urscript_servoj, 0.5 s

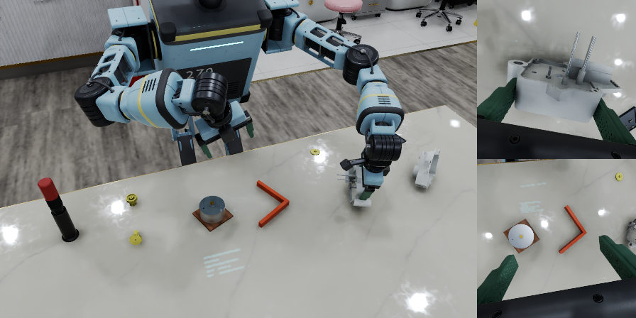R joints 114 25 -72 81 110 -101 58, 507 -79 300, -28 29 -92, -2 95 30, 110. L joints 109 30 -102 55 -86 94 -93, 578 330 86, -30 14 -94, -84 43 33, 93. Torso joints 426. Camera 1219 -309 910, -70 25 -67, 34 94 0
servoj([1.9834, 0.4281, -1.2627, 1.4059, 1.9151, -1.7647, 1.0063]) # right
rq_move(0) # right
servoj([1.8945, 0.5301, -1.7829, 0.9524, -1.4976, 1.6461, -1.6188]) # left
rq_move(39) # left
set_torso([0.426])

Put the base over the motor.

servoj([2.0553, 0.3647, -1.3576, 1.3648, 1.8722, -1.8285, 1.0423]) # right
servoj([1.9009, 0.5344, -1.7817, 0.9611, -1.4971, 1.6494, -1.6147]) # left
rq_move(63) # left
set_torso([0.424])
